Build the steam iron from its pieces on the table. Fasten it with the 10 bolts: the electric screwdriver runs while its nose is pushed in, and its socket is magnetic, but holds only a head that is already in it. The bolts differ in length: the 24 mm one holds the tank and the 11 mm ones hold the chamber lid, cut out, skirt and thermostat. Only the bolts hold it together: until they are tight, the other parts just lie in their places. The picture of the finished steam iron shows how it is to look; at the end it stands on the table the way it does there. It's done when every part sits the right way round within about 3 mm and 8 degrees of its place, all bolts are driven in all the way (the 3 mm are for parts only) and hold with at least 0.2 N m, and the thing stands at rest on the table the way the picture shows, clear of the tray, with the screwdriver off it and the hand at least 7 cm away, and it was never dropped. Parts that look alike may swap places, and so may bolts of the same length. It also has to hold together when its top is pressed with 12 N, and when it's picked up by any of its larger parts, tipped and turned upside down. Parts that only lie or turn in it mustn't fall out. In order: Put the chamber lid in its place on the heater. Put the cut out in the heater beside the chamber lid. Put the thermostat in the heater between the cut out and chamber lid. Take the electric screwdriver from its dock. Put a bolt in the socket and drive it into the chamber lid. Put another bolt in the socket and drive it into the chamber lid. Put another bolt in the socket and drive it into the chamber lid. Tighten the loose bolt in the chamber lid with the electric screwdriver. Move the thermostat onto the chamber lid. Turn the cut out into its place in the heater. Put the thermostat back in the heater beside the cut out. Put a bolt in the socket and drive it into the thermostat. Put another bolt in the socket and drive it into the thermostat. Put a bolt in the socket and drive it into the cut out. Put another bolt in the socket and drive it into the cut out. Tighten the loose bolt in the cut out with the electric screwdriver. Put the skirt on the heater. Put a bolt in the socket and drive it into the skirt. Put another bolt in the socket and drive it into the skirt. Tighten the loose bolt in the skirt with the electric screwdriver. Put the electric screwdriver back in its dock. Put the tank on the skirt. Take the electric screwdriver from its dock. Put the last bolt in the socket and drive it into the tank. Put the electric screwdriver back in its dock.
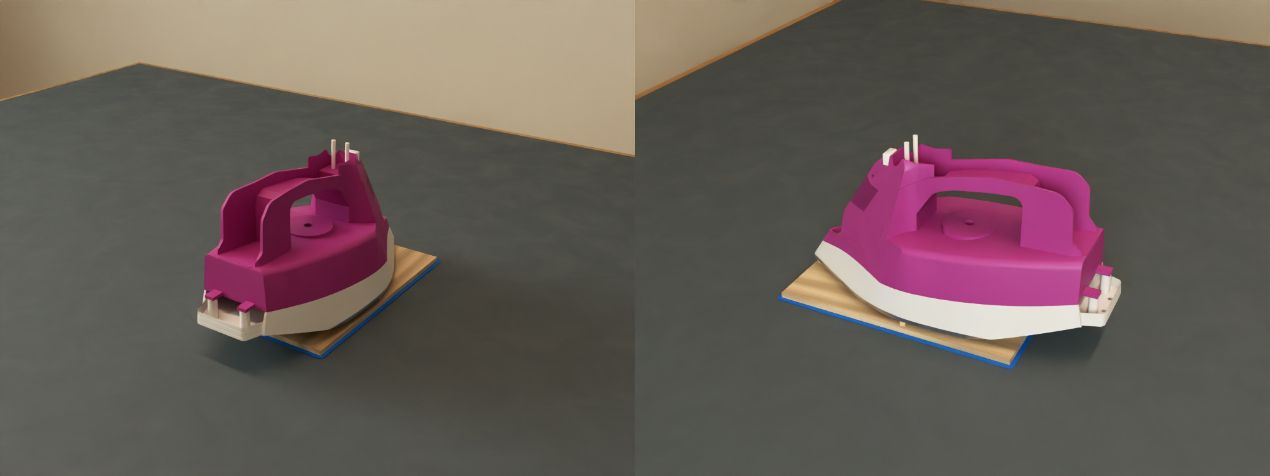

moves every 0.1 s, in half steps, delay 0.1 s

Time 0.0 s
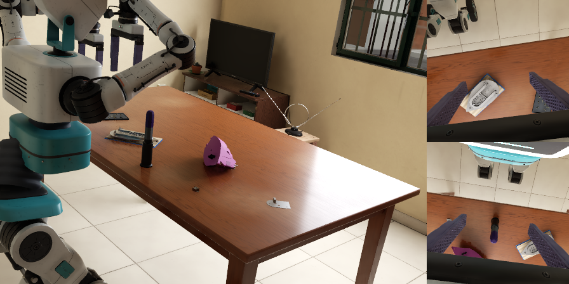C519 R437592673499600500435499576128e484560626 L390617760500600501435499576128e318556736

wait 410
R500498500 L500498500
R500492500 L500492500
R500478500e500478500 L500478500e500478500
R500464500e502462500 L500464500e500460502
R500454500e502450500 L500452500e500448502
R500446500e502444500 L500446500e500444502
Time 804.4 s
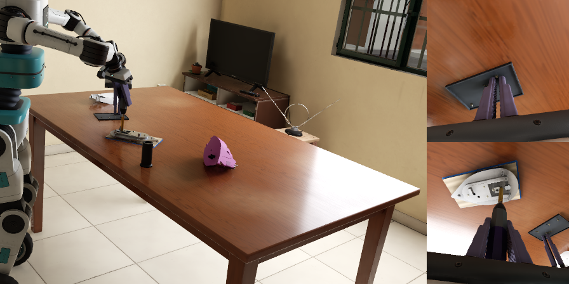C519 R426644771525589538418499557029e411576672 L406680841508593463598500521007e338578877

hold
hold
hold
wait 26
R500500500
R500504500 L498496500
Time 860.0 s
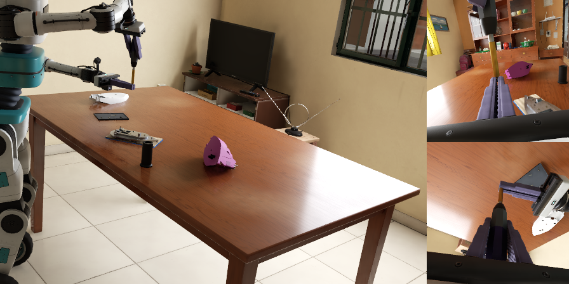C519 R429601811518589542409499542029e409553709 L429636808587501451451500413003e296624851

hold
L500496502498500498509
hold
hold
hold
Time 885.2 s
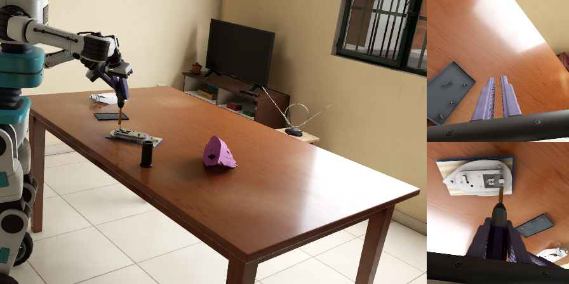C519 R422640775518589542409499542029e411573673 L415648830572565522569429483012e302628848

R498506502 L495530512453456510500
R500500500 L495532508453460512500e526526454
L495536508453464514500
L497540508448466516500
L497544506446466519500
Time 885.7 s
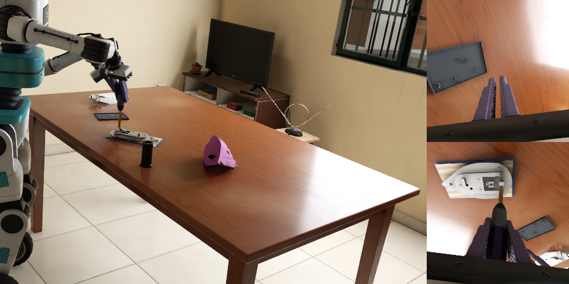C519 R422642775518589541409499542029e411574673 L414657832556582513572444541009e309635836

L498546504448468524500
L500548502452472526500
L500548500456478526500e551500486
L500538500464484523500
L500526500476488518500
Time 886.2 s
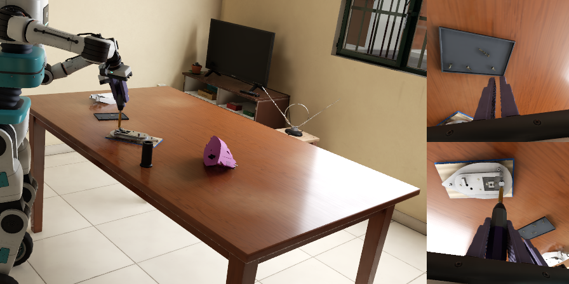C519 R422642775518589541409499542029e411574673 L414669833536592484564488576009e321637830

L500514502489494511500
L500506500496498504500
hold
hold
hold
hold
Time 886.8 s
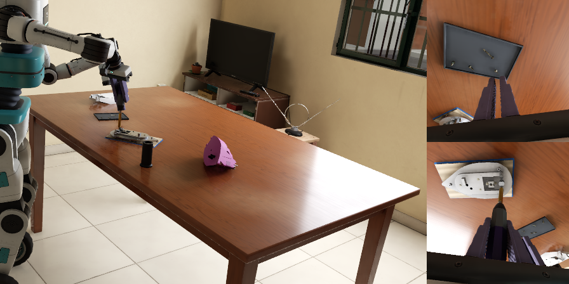C519 R422642775518589541409499542029e411574673 L414672833530592477562499579009e325636830

hold
hold
hold
hold
hold
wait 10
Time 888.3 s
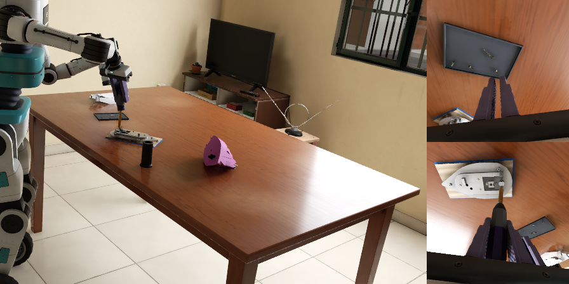C519 R422642775518589541409499542029e411574673 L414672833530592477562499579009e325636830

hold
hold
hold
hold
hold
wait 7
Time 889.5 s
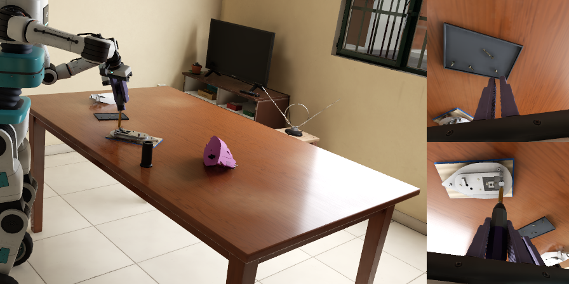C519 R422642775518589541409499542029e411574673 L414672833530592477562499579009e325636830

hold
hold
hold
hold
hold
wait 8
